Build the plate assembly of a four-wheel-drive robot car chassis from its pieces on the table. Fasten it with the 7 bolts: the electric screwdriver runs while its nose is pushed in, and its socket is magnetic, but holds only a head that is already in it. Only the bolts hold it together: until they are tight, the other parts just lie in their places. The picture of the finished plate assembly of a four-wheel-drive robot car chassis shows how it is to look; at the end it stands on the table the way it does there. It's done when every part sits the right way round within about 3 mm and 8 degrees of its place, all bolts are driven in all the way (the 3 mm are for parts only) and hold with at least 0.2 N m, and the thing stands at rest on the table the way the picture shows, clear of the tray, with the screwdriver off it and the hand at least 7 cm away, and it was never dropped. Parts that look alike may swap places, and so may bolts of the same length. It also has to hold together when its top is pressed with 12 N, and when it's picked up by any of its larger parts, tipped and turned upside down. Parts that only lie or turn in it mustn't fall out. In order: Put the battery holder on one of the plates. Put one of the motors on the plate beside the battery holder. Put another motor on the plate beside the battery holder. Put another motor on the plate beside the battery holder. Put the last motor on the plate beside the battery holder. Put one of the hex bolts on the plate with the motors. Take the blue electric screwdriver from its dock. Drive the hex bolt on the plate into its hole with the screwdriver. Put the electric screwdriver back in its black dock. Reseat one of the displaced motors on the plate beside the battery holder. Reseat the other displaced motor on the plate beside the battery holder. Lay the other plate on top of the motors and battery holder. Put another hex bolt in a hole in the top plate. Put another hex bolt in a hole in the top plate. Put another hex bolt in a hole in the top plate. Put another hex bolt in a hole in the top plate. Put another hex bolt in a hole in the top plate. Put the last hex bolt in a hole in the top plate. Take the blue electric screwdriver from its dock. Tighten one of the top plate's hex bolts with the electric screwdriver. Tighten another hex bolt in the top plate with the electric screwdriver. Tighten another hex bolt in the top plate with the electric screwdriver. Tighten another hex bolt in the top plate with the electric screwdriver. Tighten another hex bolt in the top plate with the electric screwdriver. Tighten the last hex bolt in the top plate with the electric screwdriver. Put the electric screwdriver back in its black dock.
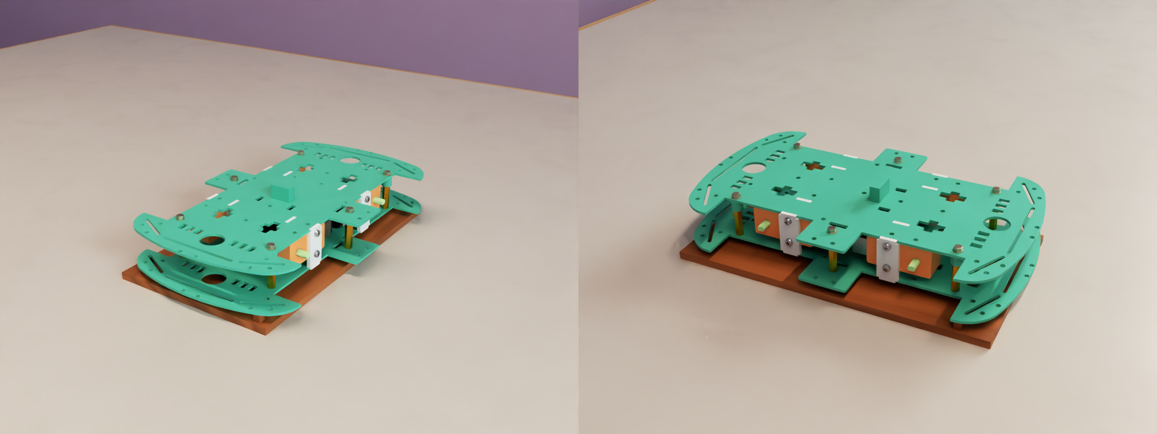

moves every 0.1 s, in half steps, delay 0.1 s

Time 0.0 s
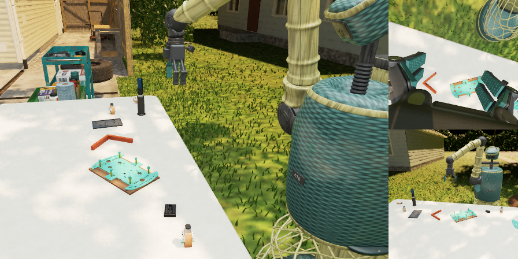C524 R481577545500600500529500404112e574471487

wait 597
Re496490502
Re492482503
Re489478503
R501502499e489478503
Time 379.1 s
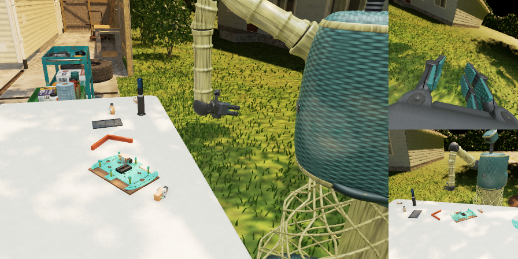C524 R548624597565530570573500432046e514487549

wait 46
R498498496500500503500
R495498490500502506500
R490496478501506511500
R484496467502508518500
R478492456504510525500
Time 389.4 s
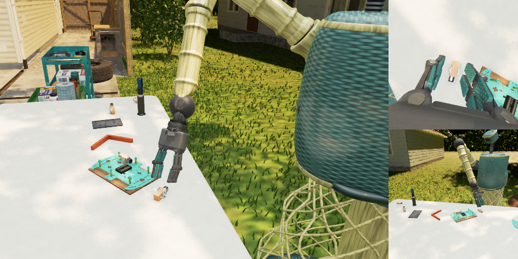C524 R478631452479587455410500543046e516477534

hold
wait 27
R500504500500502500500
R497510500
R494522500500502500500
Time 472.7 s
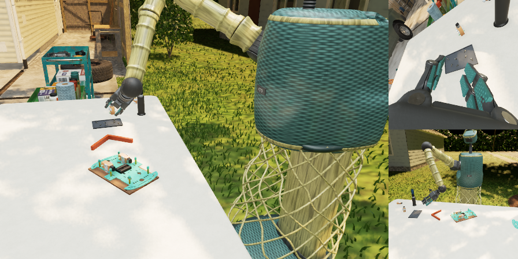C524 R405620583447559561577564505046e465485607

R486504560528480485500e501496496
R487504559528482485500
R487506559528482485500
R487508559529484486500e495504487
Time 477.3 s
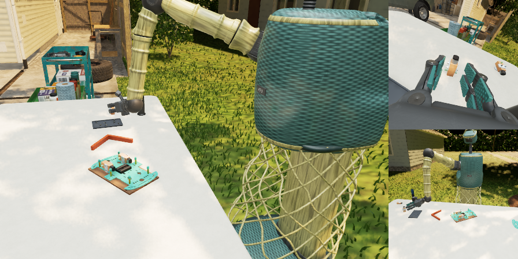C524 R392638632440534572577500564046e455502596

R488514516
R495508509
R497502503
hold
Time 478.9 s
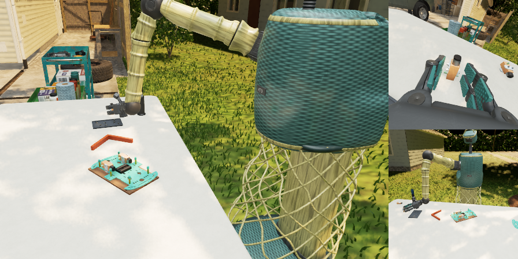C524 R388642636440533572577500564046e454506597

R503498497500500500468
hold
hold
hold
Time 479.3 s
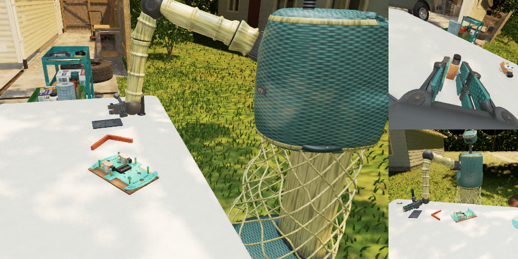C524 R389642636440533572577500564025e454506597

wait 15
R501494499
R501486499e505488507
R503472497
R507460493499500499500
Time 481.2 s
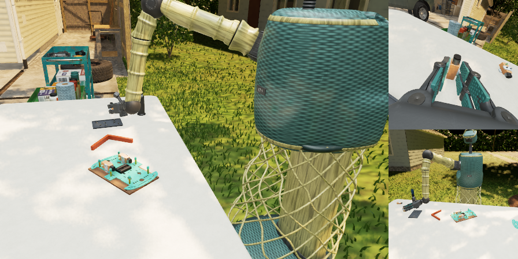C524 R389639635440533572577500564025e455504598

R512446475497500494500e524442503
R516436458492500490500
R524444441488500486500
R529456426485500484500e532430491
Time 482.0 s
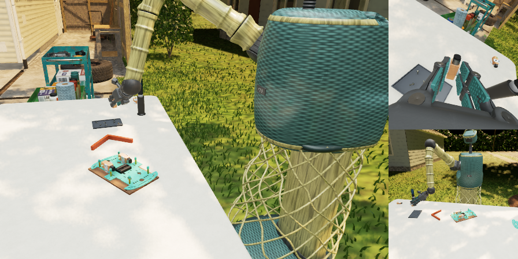C524 R400622609449558563576496565025e468476595

R542484400479498478500
R542486403479498478500e524466503
R540490406479498478500
R540494406479498478500e516482509
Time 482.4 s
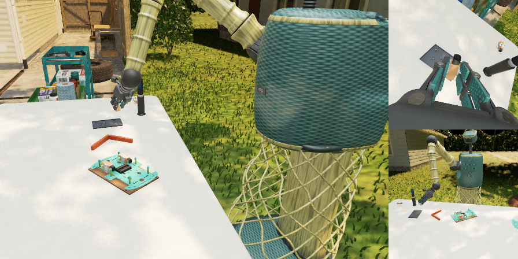C524 R409619588458574553574494567025e473469594

R540494406479498478500
R539494403478498477500e506494517
R537498403478498477500
R534504406479498478500e494512519
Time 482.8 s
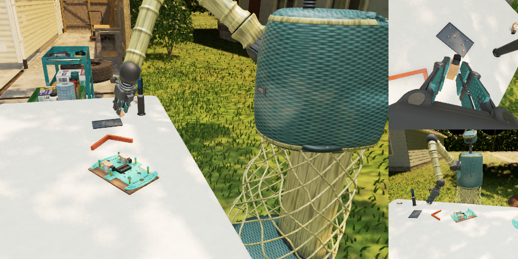C524 R417617568470587540572493569025e475467596

R534504406479498478500
R537502406478498477500e490522523
R540504406476498478500
R541508405476498478500e480534519
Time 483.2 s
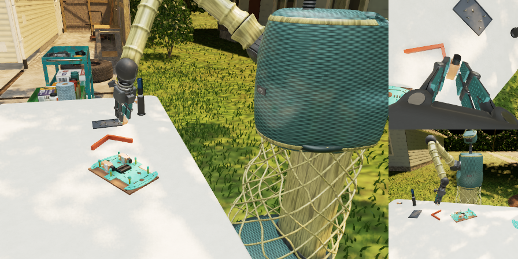C524 R425618548484595526570492571025e473471599

R538508402478496480500
R538508405478496480500e474540514
R544508405476498478500
R547510404476498478500
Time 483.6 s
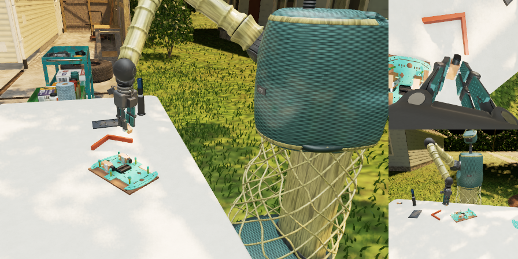C524 R433620528498599511567494574025e468478601

R542510403478498480500e470550503
R538506402478498480500
R535506405476498478500
R534508406475498480500
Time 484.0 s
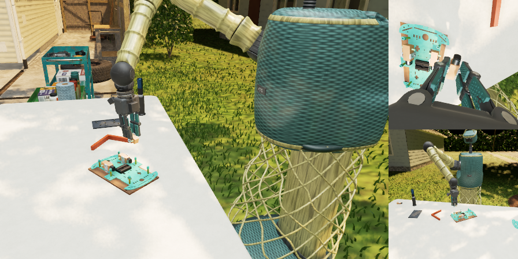C524 R441621507512599495565496576025e462488599

R536514411476498481500
R536520416478498483500e471568493
R531526433482498487500
R521528454487500491500
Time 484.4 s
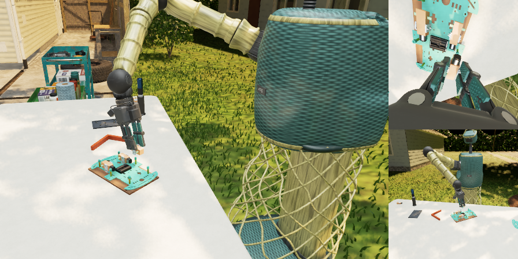C524 R449625490524595482563499578025e456500596

R510522474493500493500
R504516490496500496500
R501510499
hold
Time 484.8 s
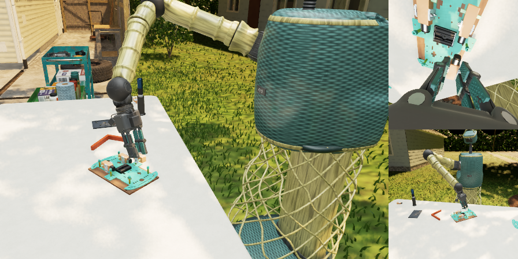C524 R450629487527594478563500578025e454505596

hold
hold
hold
hold
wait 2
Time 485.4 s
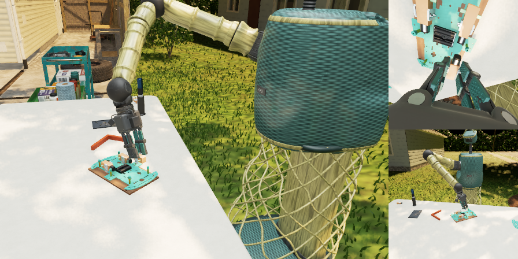C524 R450629487527594478563500578025e454505596

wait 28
R500500500
R500504500501500501500
R500510500503500503500
R501518499505500507500
R501522499506500508500
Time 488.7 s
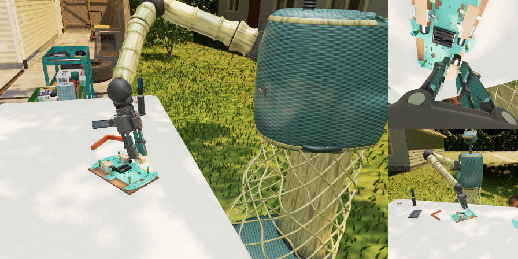C524 R450631487526594479563500578025e454504593

R504522498506500508500
R503520500505500507500
R503514500504500504500
R500510500503500503500
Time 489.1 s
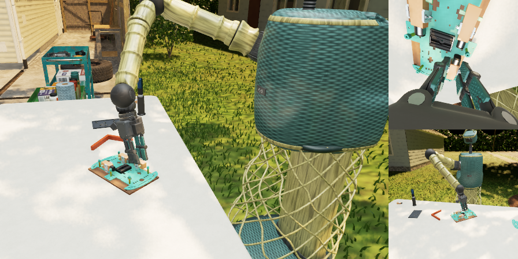C524 R450635487521596483563500578025e454502587

R500508500
R500504500
R499502499
hold
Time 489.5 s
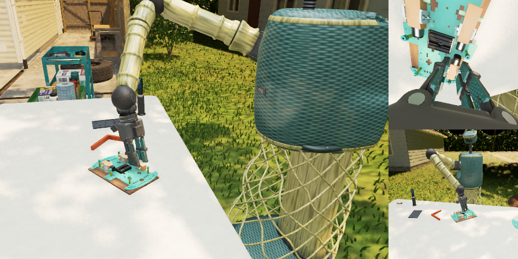C524 R450637487520597484563500578025e454502586

hold
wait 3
R501502499
R501504499
R503504497
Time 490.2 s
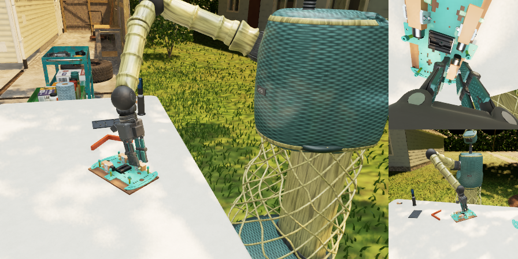C524 R450637487520597484563500578025e454502586

hold
R501504499497500497500
R499504501494500492500
R497502503491502489500
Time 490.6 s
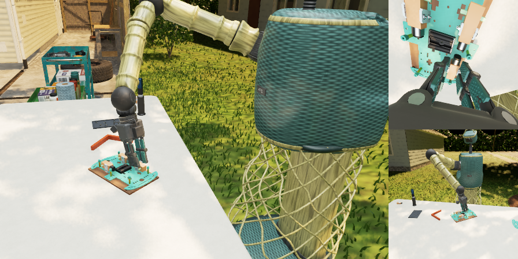C524 R450637487522596482563500578025e454505588

R497502503492502490500
hold
hold
hold
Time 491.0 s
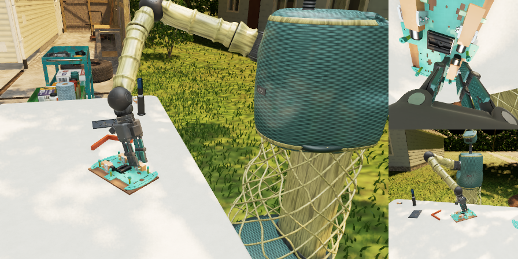C524 R450637487526594479563500577025e453508592

R500502500
hold
hold
hold
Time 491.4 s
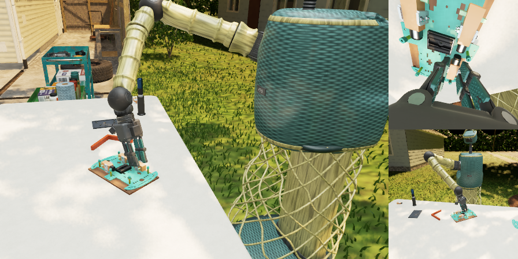C524 R450637487526594479563500577025e453509592

R500502500500500500515
R499502501500500500507
hold
hold
hold
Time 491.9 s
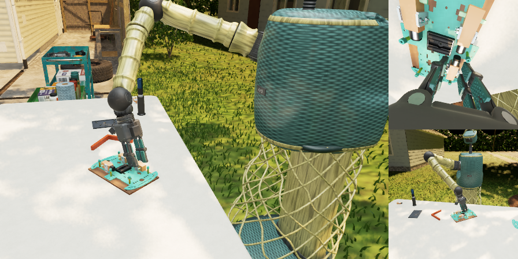C524 R449638487526594479563500577032e453509592

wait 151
R501496501e499504507
R500490503
R499480504
R500462506
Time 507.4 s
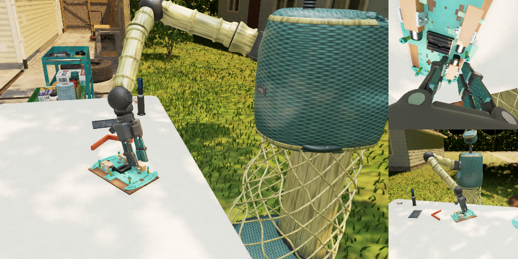C524 R449636488526594479563500577032e453508594

R506450514501504499518
R515446528503512497500
R532454545506518497500
R545464563508524494500
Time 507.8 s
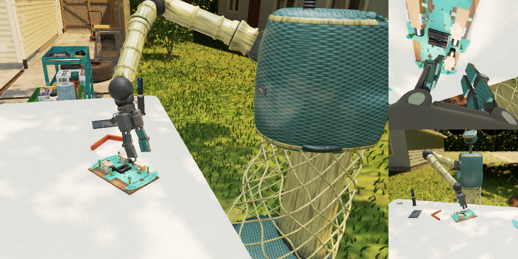C524 R452626492526594478568498573050e457499601

R556472575510530492500e535448559
R556476581511532494500
R551478584511534494500
R545478584512534492500
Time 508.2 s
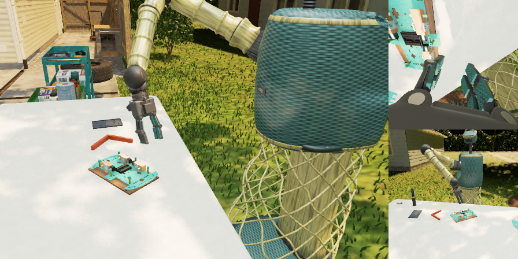C524 R462621506525594479580492559050e463490610

R538480586512534492500e544460562
R531484588512536492500
R527486587512536492500
R522486583512534492500
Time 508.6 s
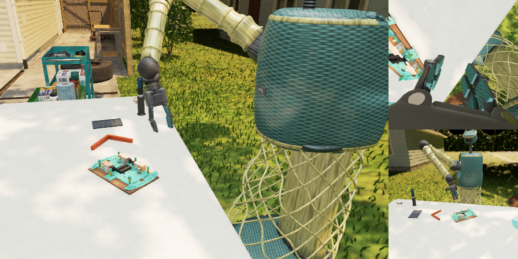C524 R471616527524595479593483532050e476478626

R522486580513534495500
R521488578513536495500
R519490577513536495500e551466539
R515490579513536495500
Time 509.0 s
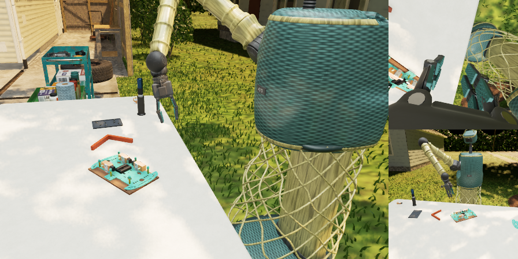C524 R475614544523595480597478505050e488471636

R511490580514536497500
R509490579514534497500
R508492578514534497500e549468523
R502496581514536497500
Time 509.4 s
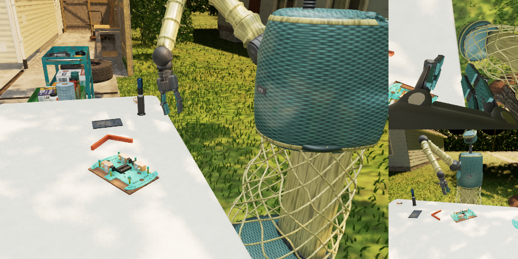C524 R478611561520596483594476478050e499464644

R497498584514536499500
R495498582514536499500e547466505
R495496580514536499500
R494496578514536502500
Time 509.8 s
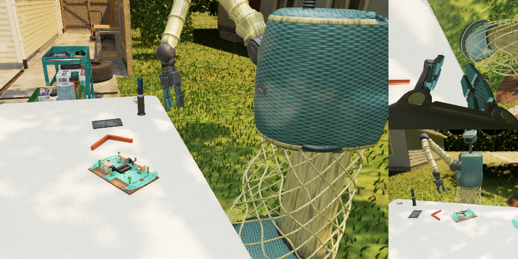C524 R478611578517597486584478451050e510458647

R491496575514536502500e533464484
R491498575514536502500
R488500578514534502500
R485500579514536505500e520472478
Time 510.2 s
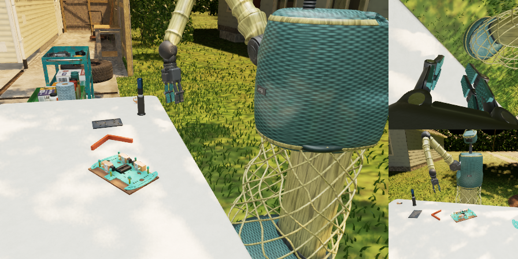C524 R476611595513599490568484429050e517452644

R482500576513536506500
R481500572513536506500
R478502572513536506500
R476504573513536506500
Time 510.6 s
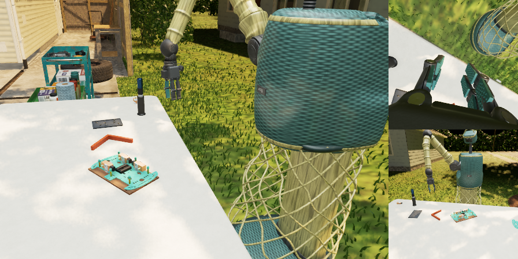C524 R473611611507600496547493412050e519447640

R474504573512534508500
R471506568510534509500
R468508565509534511500
R466506564510534512500
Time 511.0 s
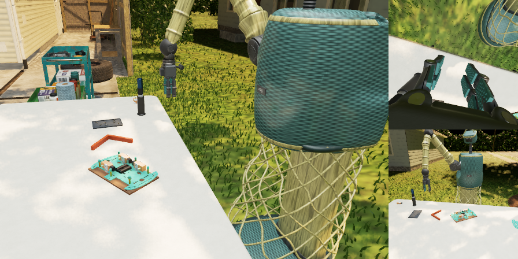C524 R467612626501600502523502403050e516446634

R465506565510534512500e467500462
R463508564510534512500
R462510563509534514500
R459510563509534514500
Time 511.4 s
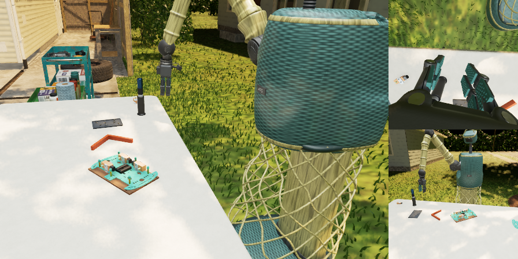C524 R459614640494599509497509400050e509446627

R455508564508534515500
R453508566508534515500
R451510566508532518500
R448512563508532518500
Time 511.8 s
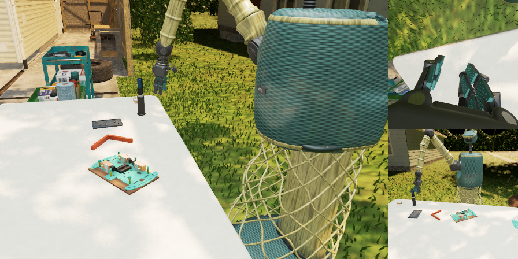C524 R449616655486598517471512405050e500451622

R443514562507532520500
R436518561504532520500
R432520560504532520500
R429520560505530521500
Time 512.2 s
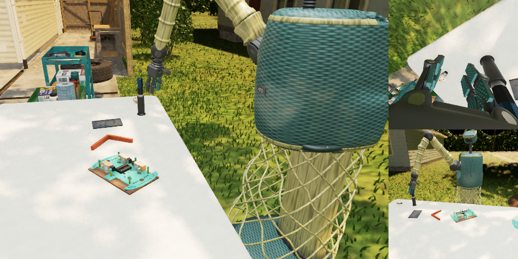C524 R437620668479595525447510416050e490459621

R428520556505530521500
R430522550504528520500
R440528542502524518500
R455534532501518514500
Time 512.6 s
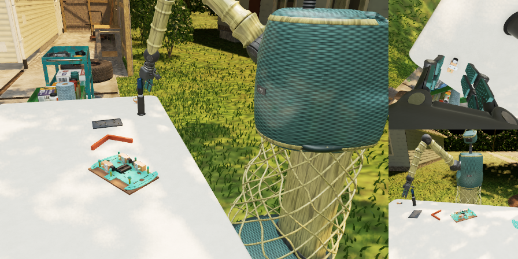C524 R421625680472590533429503429050e479470619

R473534518502512510500
R490526508
R499516499
R501506499
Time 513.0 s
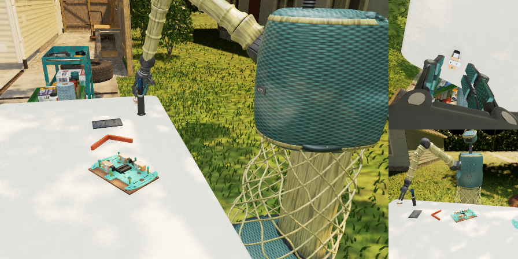C524 R416631684469588535424500435050e474476618

hold
hold
hold
hold
hold
